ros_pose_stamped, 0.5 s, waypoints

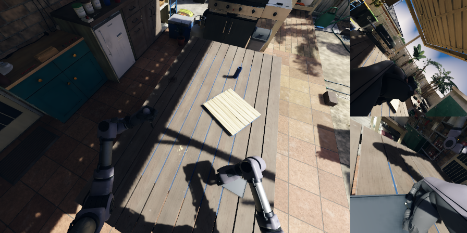R 273 -273 763, 0 1 -100, -34 94 1, 6, tips 15 32 108, 22 61 110, 5 44 75, -11 40 66, -27 38 59. L 515 75 1065, -35 -93 12, -94 34 -8, 0, tips 35 -63 103, 21 -37 69, 5 -36 68, -11 -32 63, -26 -33 57. Base. Head 0 60. Camera 227 0 1568, 50 0 -87, 0 -100 0
right_pose: {position: {x: 0.2730, y: -0.2729, z: 0.7627}, orientation: {x: -0.175, y: 0.985, z: 0.007, w: 0.002}}
right_gripper: {position: 0.0056}
right_thumb: {thumb_x: 0.0152, thumb_y: 0.0319, thumb_z: 0.1081}
right_index: {index_x: 0.0221, index_y: 0.0610, index_z: 0.1095}
right_middle: {middle_x: 0.0050, middle_y: 0.0439, middle_z: 0.0745}
right_ring: {ring_x: -0.0113, ring_y: 0.0403, ring_z: 0.0660}
right_little: {little_x: -0.0271, little_y: 0.0377, little_z: 0.0593}
left_pose: {position: {x: 0.5146, y: 0.0746, z: 1.0650}, orientation: {x: 0.358, y: -0.561, z: 0.449, w: 0.597}}
left_gripper: {position: 0.0000}
left_thumb: {thumb_x: 0.0351, thumb_y: -0.0629, thumb_z: 0.1034}
left_index: {index_x: 0.0211, index_y: -0.0370, index_z: 0.0689}
left_middle: {middle_x: 0.0050, middle_y: -0.0361, middle_z: 0.0683}
left_ring: {ring_x: -0.0107, ring_y: -0.0325, ring_z: 0.0628}
left_little: {little_x: -0.0261, little_y: -0.0329, little_z: 0.0571}
base: {forward: 0.0000, left: 0.0000, turn_left: 0.000}
head: {pan: -0.002, tilt: 1.048}

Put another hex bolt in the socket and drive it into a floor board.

right_pose: {position: {x: 0.2729, y: -0.2728, z: 0.7603}, orientation: {x: -0.174, y: 0.985, z: 0.007, w: 0.002}}
right_gripper: {position: 0.0058}
right_thumb: {thumb_x: 0.0151, thumb_y: 0.0318, thumb_z: 0.1080}
right_index: {index_x: 0.0222, index_y: 0.0613, index_z: 0.1099}
right_middle: {middle_x: 0.0050, middle_y: 0.0439, middle_z: 0.0748}
right_ring: {ring_x: -0.0114, ring_y: 0.0399, ring_z: 0.0659}
right_little: {little_x: -0.0271, little_y: 0.0378, little_z: 0.0598}
left_pose: {position: {x: 0.5148, y: 0.0746, z: 1.0654}, orientation: {x: 0.359, y: -0.562, z: 0.448, w: 0.596}}
left_thumb: {thumb_x: 0.0344, thumb_y: -0.0647, thumb_z: 0.1021}
left_index: {index_x: 0.0181, index_y: -0.0450, index_z: 0.0560}
left_middle: {middle_x: 0.0090, middle_y: -0.0431, middle_z: 0.0583}
left_ring: {ring_x: -0.0077, ring_y: -0.0445, ring_z: 0.0548}
left_little: {little_x: -0.0241, little_y: -0.0419, little_z: 0.0491}
base: {forward: 0.0001, left: 0.0000, turn_left: 0.000}
